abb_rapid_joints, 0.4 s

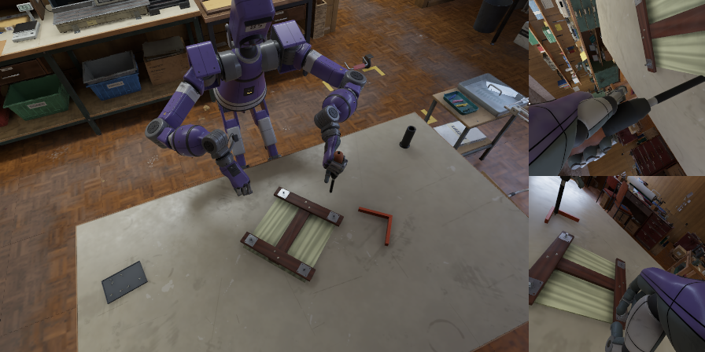R joints 84 54 -47 110 58 -75 25, 557 -206 172, 0 -2 -100, 94 34 0, 4, tips 17 33 106, 18 61 108, 6 44 74, -10 40 66. L joints 102 39 -69 99 22 -53 -23, 709 138 273, 84 43 -34, -43 90 9, 0, tips 65 -96 79, 21 -31 74, 6 -26 67, -11 -26 63. Torso joints 383. Base. Camera 1227 -319 1119, -59 18 -79, 35 93 -5
T_ROB_R: MoveAbsJ [84.1,53.7,-46.8,109.7,58.3,-75.0,25.0], vmax, fine, tool0;
T_ROB_R: g_MoveTo 4.5;
T_ROB_R: Set_thumb [17.3,33.0,106.2];
T_ROB_R: Set_index [18.0,61.2,107.5];
T_ROB_R: Set_middle [5.8,43.7,74.0];
T_ROB_R: Set_ring [-9.8,39.8,65.9];
T_ROB_L: MoveAbsJ [102.0,39.3,-69.4,98.8,21.9,-52.6,-22.9], vmax, fine, tool0;
T_ROB_L: g_MoveTo 0.0;
T_ROB_L: Set_thumb [65.0,-95.9,78.7];
T_ROB_L: Set_index [21.5,-30.6,73.9];
T_ROB_L: Set_middle [5.7,-26.4,67.0];
T_ROB_L: Set_ring [-10.8,-26.4,63.1];
Set_torso [383.3];
Set_base [0.0,0.0,0.0];

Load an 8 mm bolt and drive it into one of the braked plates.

T_ROB_R: MoveAbsJ [84.1,53.7,-46.7,109.8,58.4,-75.0,25.0], vmax, fine, tool0;
T_ROB_R: g_MoveTo 4.6;
T_ROB_R: Set_thumb [17.6,32.4,105.8];
T_ROB_R: Set_index [17.9,61.1,107.4];
T_ROB_R: Set_middle [5.7,43.8,74.2];
T_ROB_R: Set_ring [-9.8,39.8,66.0];
T_ROB_L: MoveAbsJ [101.3,30.3,-71.1,79.3,17.5,-44.2,-22.7], vmax, fine, tool0;
T_ROB_L: Set_thumb [64.3,-96.3,79.8];
T_ROB_L: Set_index [21.4,-30.6,69.3];
T_ROB_L: Set_middle [5.7,-28.9,60.6];
T_ROB_L: Set_ring [-10.8,-29.4,58.0];
Set_base [0.0,-0.1,0.0];
